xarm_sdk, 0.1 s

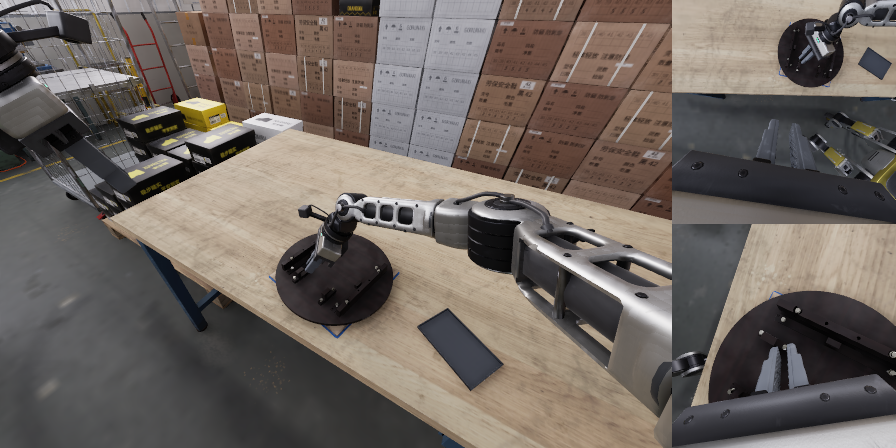R 576 -58 50, 10 47 -88, 96 -28 -4, 11. L 475 186 395, 19 -27 -94, -83 -56 0, 17. Base. Head -13 40. Camera 123 -19 567, 75 -17 -64, -22 -97 0
right.set_servo_cartesian([576.2, -57.7, 50.3, -177.2, -28.8, 72.6])
right.set_gripper_position(85)
left.set_servo_cartesian([474.6, 186.1, 395.0, -179.8, -19.4, -55.8])
left.set_gripper_position(129)
base.move(0.0, 0.0, 0.0)
head.move(-12.9, 40.0)

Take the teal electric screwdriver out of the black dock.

right.set_servo_cartesian([575.5, -60.6, 65.3, -177.2, -28.8, 72.5])
left.set_servo_cartesian([474.9, 186.0, 395.2, -179.9, -19.4, -55.8])
